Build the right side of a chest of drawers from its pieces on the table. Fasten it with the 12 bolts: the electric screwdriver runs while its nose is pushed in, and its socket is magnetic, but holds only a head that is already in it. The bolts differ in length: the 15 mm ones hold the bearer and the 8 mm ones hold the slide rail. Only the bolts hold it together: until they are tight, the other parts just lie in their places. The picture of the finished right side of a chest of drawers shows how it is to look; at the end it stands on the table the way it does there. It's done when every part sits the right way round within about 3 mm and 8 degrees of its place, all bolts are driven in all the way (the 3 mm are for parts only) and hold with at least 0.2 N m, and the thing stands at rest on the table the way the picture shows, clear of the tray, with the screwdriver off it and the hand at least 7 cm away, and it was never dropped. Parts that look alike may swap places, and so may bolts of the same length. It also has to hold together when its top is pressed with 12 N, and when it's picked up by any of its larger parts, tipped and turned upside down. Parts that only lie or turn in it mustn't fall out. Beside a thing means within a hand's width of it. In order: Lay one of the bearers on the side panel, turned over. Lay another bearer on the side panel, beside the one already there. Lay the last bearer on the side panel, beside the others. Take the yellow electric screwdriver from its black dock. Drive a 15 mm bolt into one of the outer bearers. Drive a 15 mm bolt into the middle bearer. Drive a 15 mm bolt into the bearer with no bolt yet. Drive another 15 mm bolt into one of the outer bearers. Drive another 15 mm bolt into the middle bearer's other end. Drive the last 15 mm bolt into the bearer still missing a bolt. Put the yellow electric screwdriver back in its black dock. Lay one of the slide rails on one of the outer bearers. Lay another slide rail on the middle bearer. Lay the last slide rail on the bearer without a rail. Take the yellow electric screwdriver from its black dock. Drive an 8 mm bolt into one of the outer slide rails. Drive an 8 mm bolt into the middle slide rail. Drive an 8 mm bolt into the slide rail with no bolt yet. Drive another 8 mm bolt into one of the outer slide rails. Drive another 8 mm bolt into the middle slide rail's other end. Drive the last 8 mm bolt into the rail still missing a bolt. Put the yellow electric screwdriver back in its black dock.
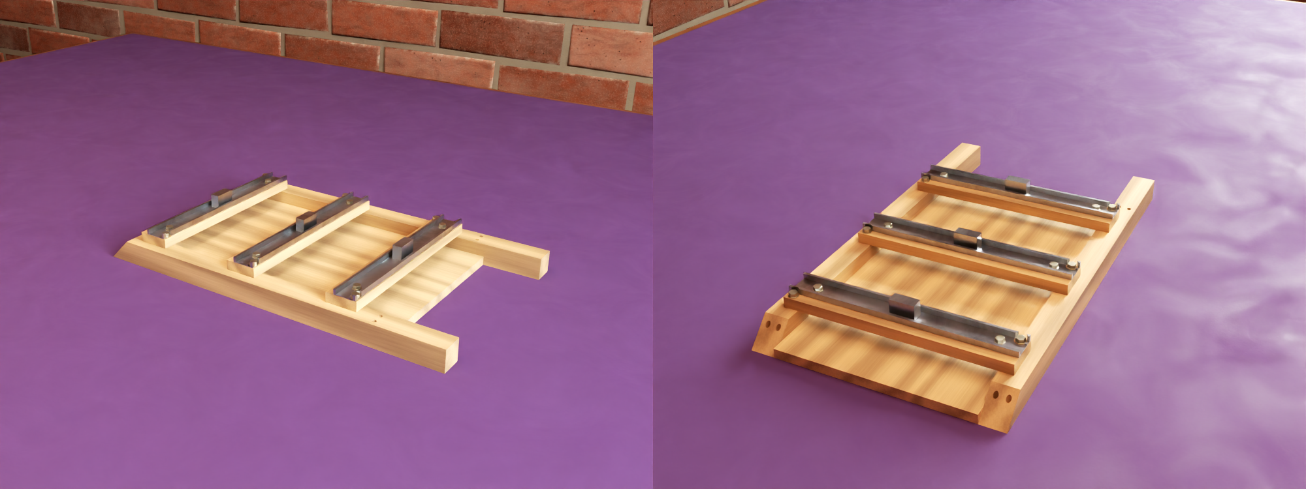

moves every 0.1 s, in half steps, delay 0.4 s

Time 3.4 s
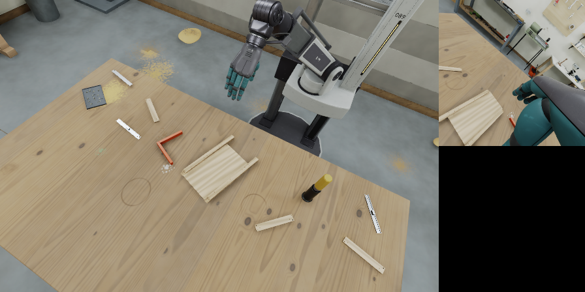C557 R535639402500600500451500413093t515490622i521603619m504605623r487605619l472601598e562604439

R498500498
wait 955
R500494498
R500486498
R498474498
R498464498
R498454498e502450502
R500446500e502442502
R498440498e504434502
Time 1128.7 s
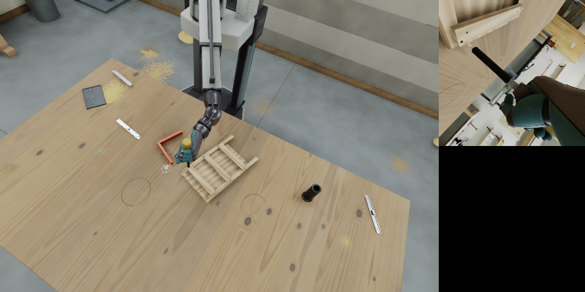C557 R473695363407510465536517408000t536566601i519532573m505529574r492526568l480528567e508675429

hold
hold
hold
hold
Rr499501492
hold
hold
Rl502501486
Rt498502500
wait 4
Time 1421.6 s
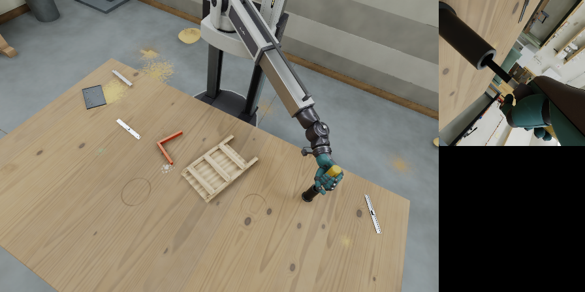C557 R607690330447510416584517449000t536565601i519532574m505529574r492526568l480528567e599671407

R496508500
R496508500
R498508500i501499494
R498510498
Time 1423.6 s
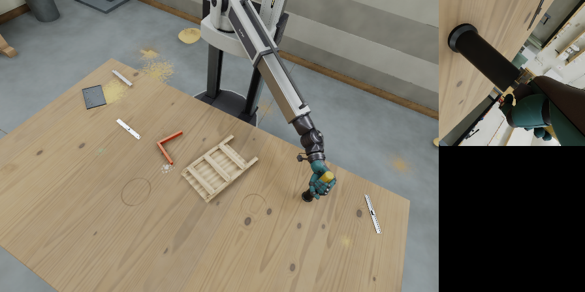C557 R607702330447510416584517449000t536565601i519531573m505529574r492526568l480528567e599682407

R498496500i501499494
R496492500
hold
hold
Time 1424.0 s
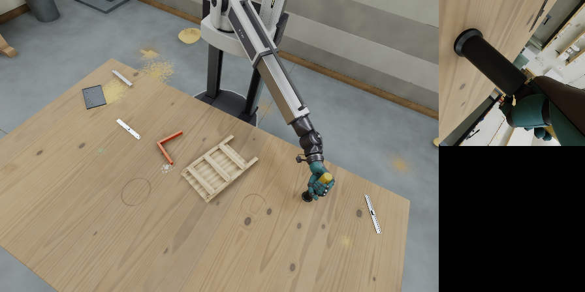C557 R607704330447510416584517449000t536565601i520531574m505529574r491526568l480528567e599684407

Ri500499493
Rr500502490
hold
Rt498502500
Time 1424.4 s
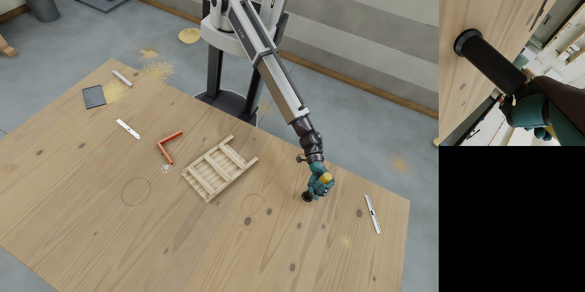C557 R607704330447510416584517449000t536565601i519531574m505529574r491526568l480528567e599683407

hold
R498498500500500500500t498500500i501500500r501500500l501501499
Rt498498502i500501504m500500501r501500500
Rt499484511i501505524m500504514r500500506l501501499
Rt490458521i503536545m499527539r498512531l500503510
R496500498t485443519i505562542m499556546r494545549l495526532
Rt485450510i502565522m499561533r495567543l491556532
Rt489467501i499541501m499550512r497560521l493563518
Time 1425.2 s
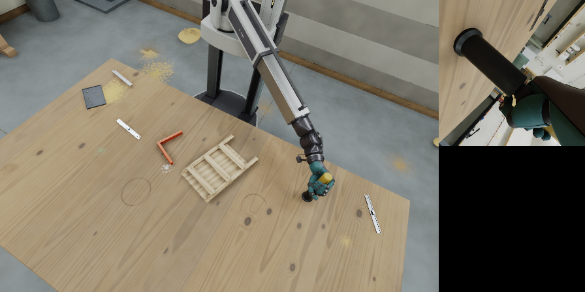C557 R607704330446509416584517448000t536563603i519532576m505529575r492526571l479529570e599683407

Rt492479497i498517497m500526501r501540501l496545500
Ri499506498m500514499r501518496l501520494
Rm500506499r501509497l501509496
Rr500504498
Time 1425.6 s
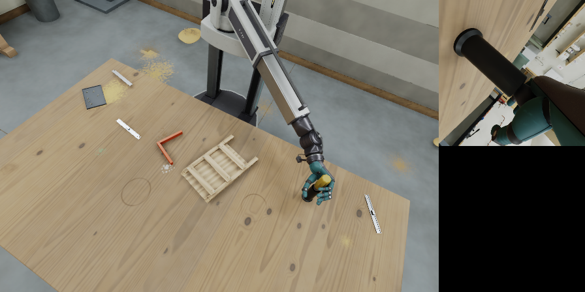C557 R607704330446509416584517448068t522506625i523593622m504585624r486577623l473565605e599683407

Rr500503499
Rt500499500r500501499l500502499
R500498504
R513500521
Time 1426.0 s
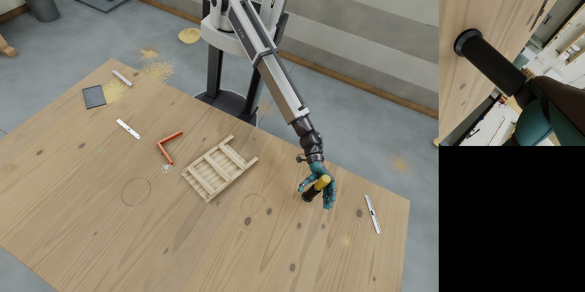C557 R607704330447510416584517448093t515491622i521603619m504605623r488604620l472599600e599683407

R526500538
R533500552
R533498556
R537500556
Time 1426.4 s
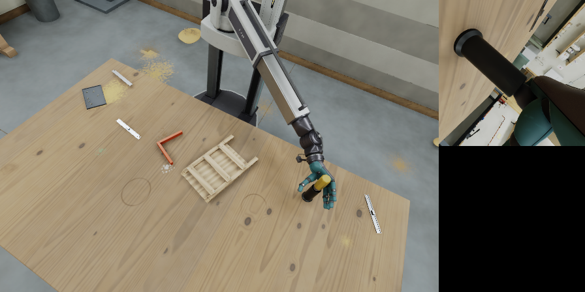C557 R607704331446510416584517448093t515490622i521604619m504605623r488605619l472601599e600683408

R537502556
R537500554
R529498548
R516498529
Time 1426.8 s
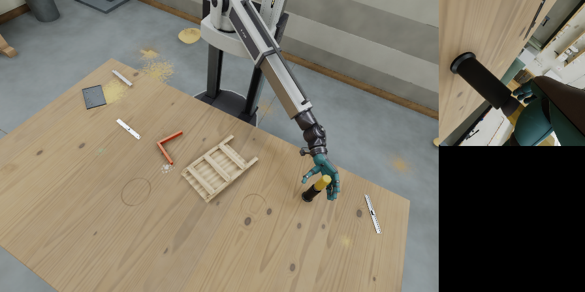C557 R615704342447510416584517449093t515490622i521604619m504605623r488606619l472601599e606683419

hold
hold
R498500498
hold
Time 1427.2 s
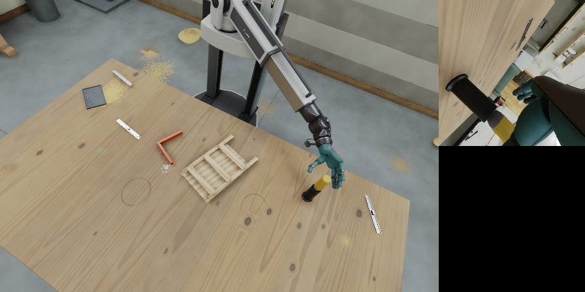C557 R622704353447510416584517449093t515490622i521604619m504605623r488606619l472601599e612683428

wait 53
B500501500
B500507500
B500516500
B500526500
B500534499
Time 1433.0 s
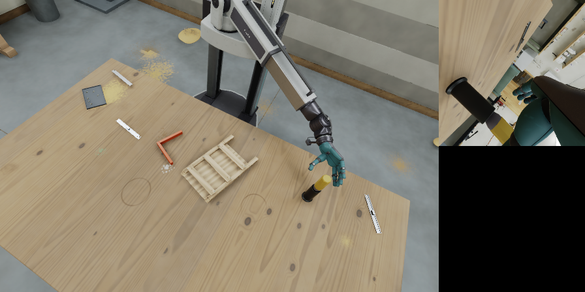C557 R622704353447510416584517449093t515490622i521604619m504605623r488606619l472601599e612683428

B500541499
B500548499
B500553499
B500556499
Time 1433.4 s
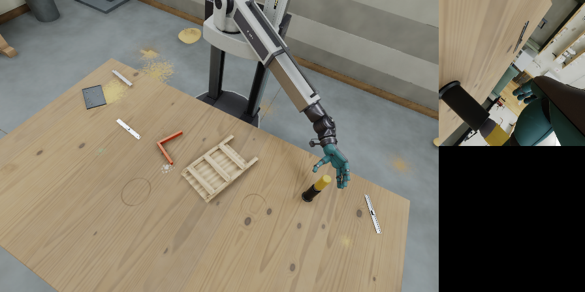C557 R629704349447510416584517449093t515490622i521604619m504605623r488606619l472601599e621683423

B500557499
B500557499
B500554499
B500550499
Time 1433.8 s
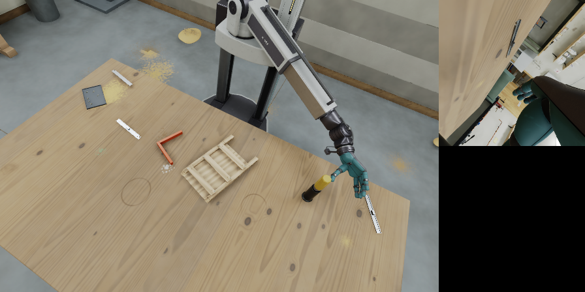C557 R647704338446510416584517448093t515490622i521604619m504605623r488606619l472601599e639683412

B500545499
B500538500
B500529500
B500519499
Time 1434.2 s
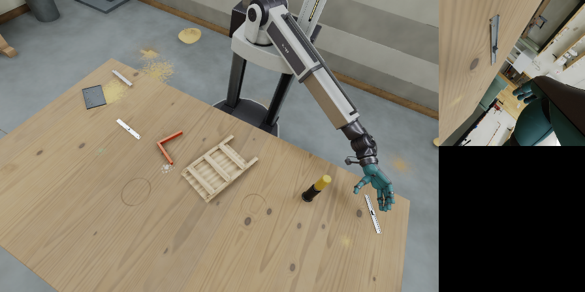C557 R666704327446510416584517448093t515490622i521604619m504605623r488606619l472601599e658683401

B500510499
hold
hold
hold
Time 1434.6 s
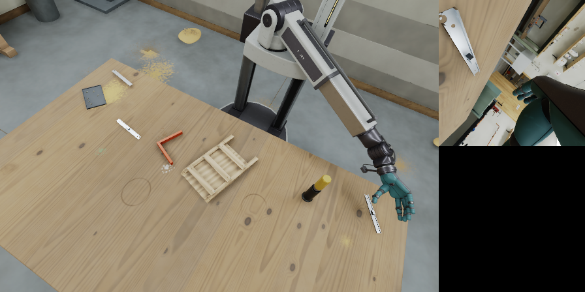C557 R679704319446510416584517448093t515490622i521604619m504605623r488606619l472601599e669683394

hold
hold
hold
hold
